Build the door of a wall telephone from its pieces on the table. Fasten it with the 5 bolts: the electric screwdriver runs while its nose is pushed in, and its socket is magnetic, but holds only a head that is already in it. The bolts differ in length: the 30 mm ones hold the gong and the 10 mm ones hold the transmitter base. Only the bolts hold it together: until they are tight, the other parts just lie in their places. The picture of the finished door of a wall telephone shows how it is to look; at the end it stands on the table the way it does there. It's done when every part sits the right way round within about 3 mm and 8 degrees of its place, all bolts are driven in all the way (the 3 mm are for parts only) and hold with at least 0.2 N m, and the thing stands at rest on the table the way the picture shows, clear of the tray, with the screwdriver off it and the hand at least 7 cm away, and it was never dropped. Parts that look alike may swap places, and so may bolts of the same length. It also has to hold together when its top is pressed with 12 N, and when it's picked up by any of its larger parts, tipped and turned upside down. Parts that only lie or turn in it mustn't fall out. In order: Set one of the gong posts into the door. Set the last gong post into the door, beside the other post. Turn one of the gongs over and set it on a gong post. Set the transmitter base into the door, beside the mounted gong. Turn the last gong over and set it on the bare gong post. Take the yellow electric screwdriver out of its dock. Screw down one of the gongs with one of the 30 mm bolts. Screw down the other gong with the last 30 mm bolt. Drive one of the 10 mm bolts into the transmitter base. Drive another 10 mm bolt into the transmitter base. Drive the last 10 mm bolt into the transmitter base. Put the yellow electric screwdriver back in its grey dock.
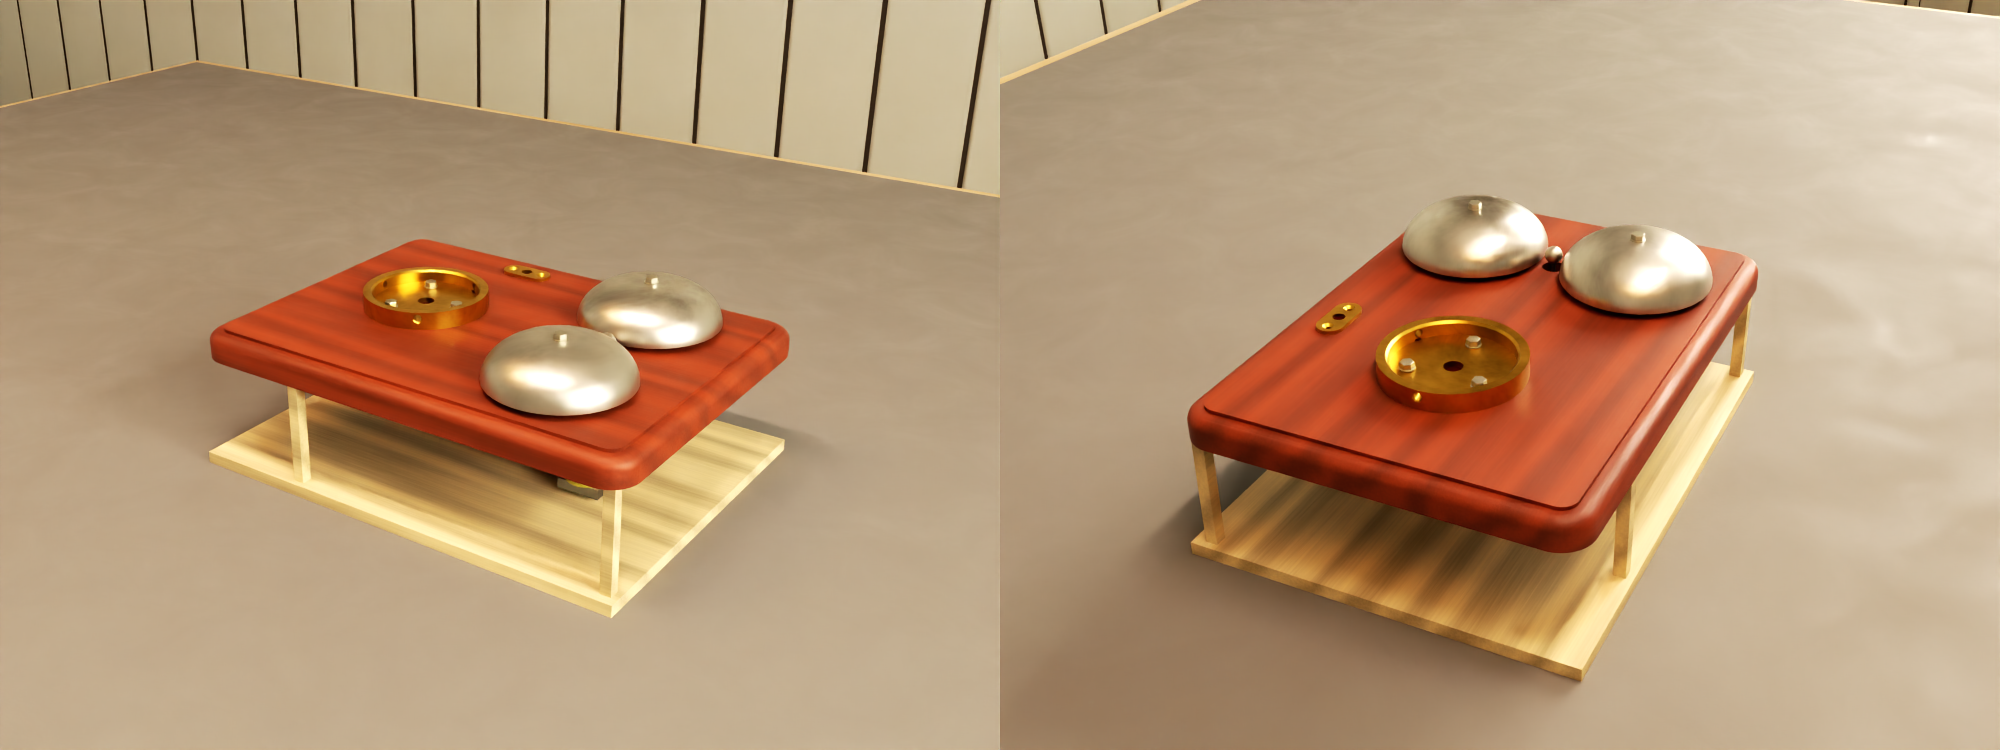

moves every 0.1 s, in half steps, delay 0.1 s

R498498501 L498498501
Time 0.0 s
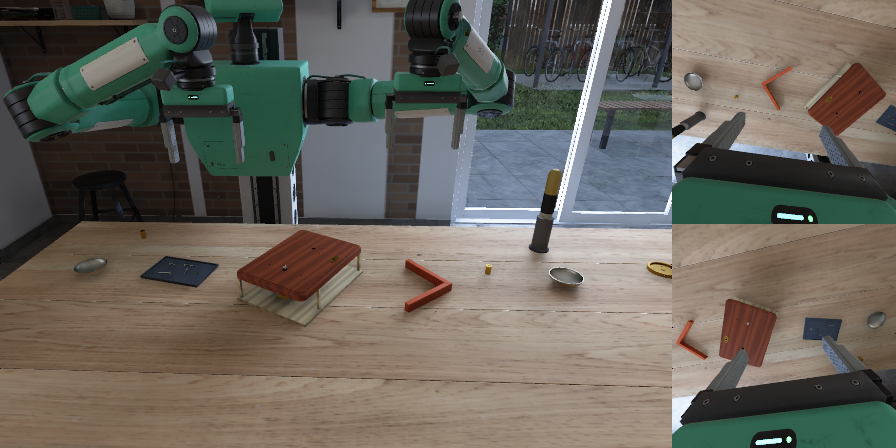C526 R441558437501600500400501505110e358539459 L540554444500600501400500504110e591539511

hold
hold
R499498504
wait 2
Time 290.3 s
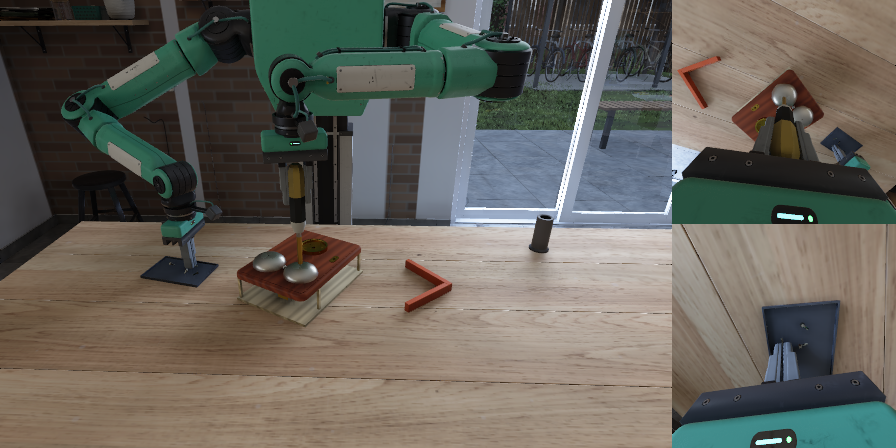C526 R412633470500600500482500402002e343554527 L482577432500600501401501483028e573521453

L503504503
hold
L503506503
hold
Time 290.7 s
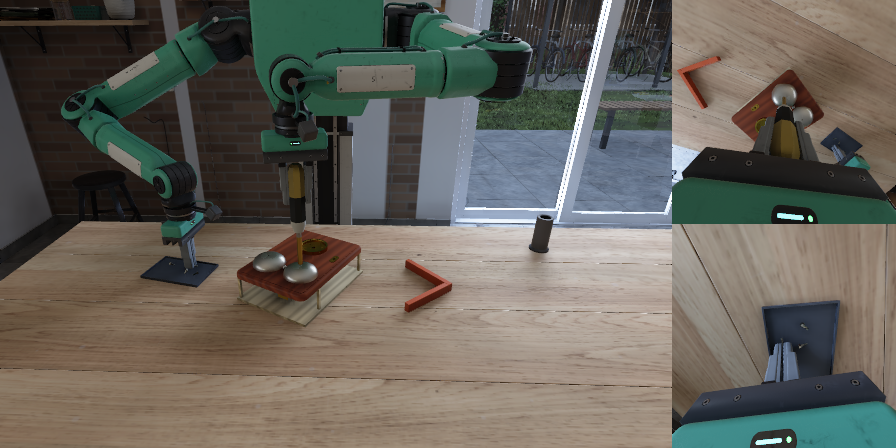C526 R412633470500600500482500402002e343554527 L482577432500600501401500483028e573521453

hold
L502504501
hold
hold
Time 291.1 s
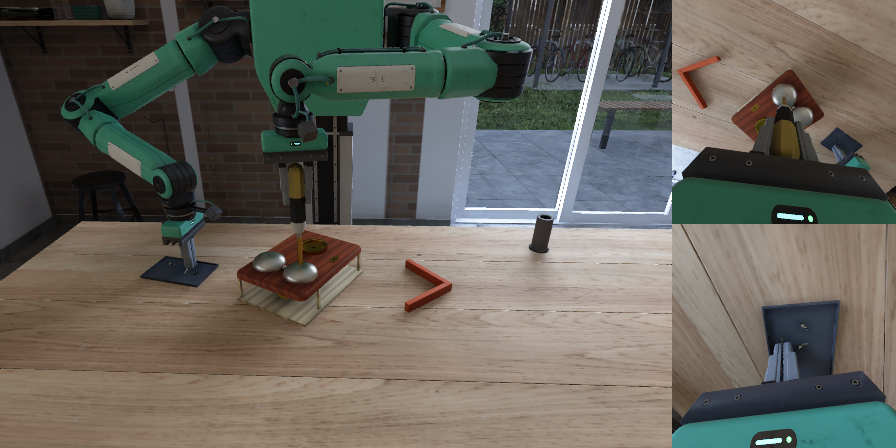C526 R412633470500600500482500402002e343554527 L482577432500600501401500483028e573521453

L503506503
hold
hold
hold
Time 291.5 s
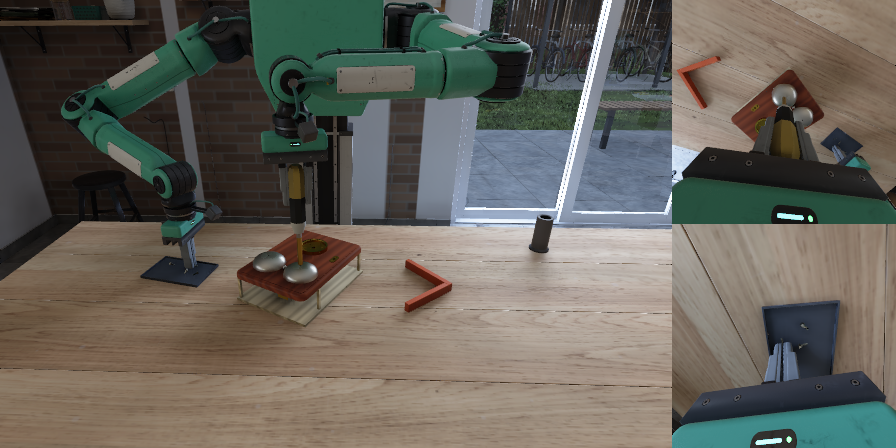C526 R412633470500600500482500402002e343554527 L482577432500600501401500483028e573521453

L501504502
hold
hold
hold
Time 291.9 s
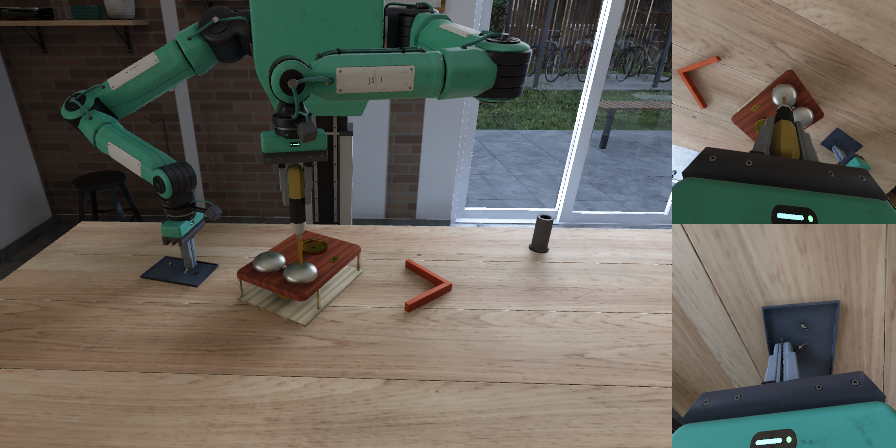C526 R412633470500600500482500402002e343554527 L482577432501600501401501483028e573521453

L502506501
hold
hold
hold
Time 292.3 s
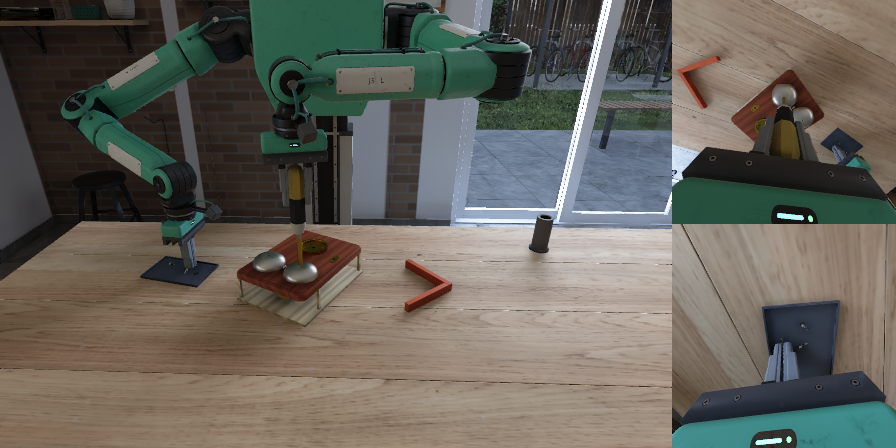C526 R412633470500600500482500402002e343554527 L482577432501600501401501483028e573521453

hold
hold
hold
hold
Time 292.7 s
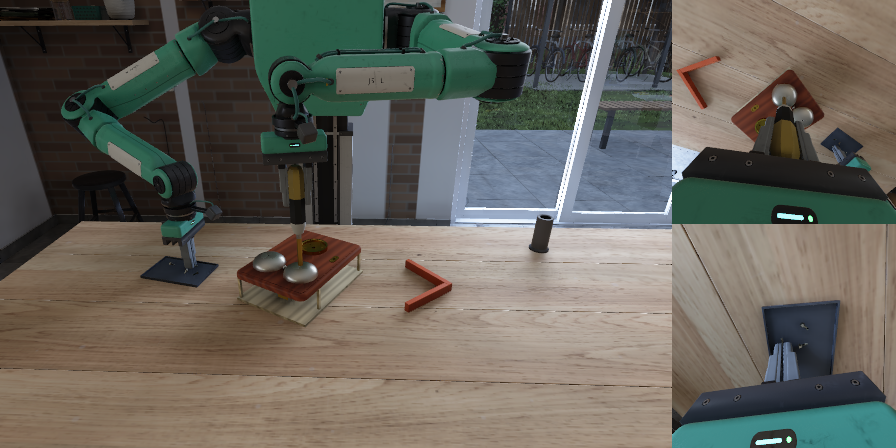C526 R412633470500600500482500402002e343554527 L482577432501600501401501483028e572521453

hold
L501506502
hold
hold
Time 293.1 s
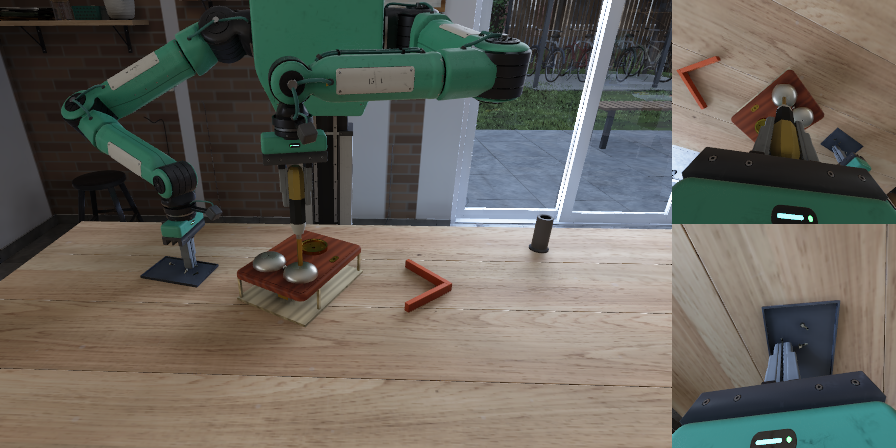C526 R412633470500600500482500402002e343554527 L482578432501600501401501483028e572521453

L504502501
hold
L504504501
hold
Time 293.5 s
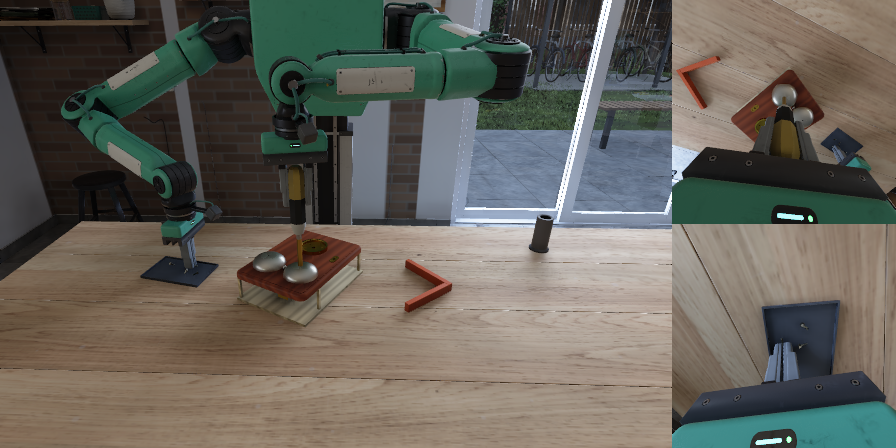C526 R412633470500600500482500402002e343554527 L482577432500600501401501483028e573521453

hold
hold
hold
hold
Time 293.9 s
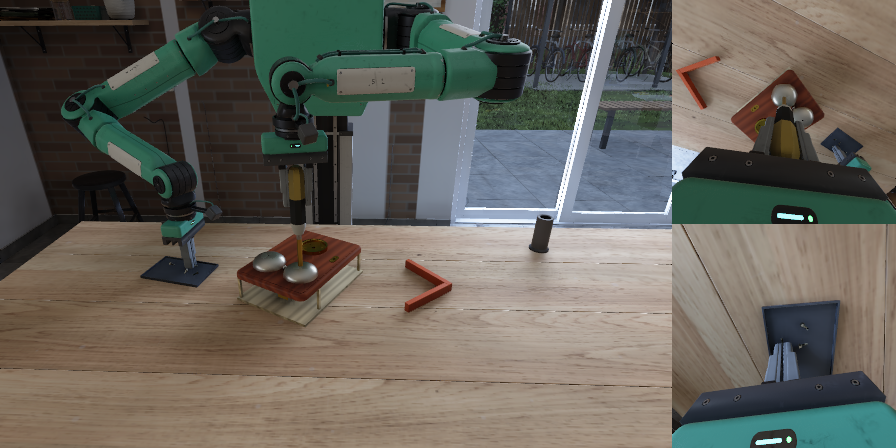C526 R412633470500600500482500402002e343554527 L482578432500600501401500483028e573521453

L502506501
hold
hold
L501504502
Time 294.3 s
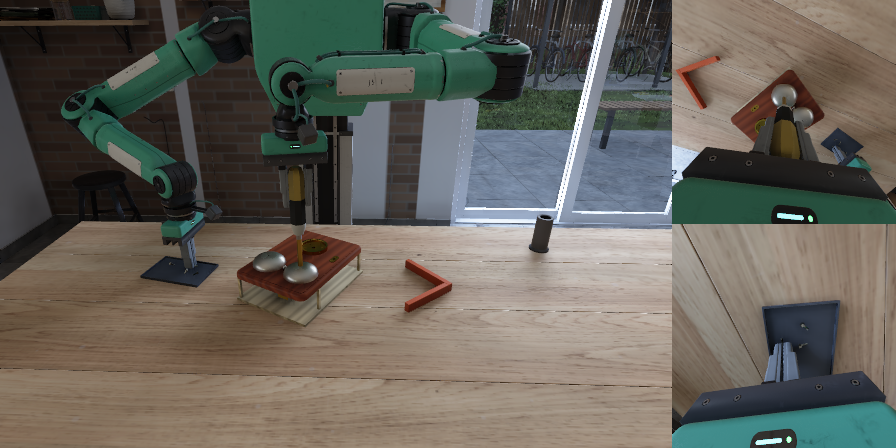C526 R412633470500600500482500402002e343554527 L482578432500600501401501483028e573521453

hold
hold
hold
hold
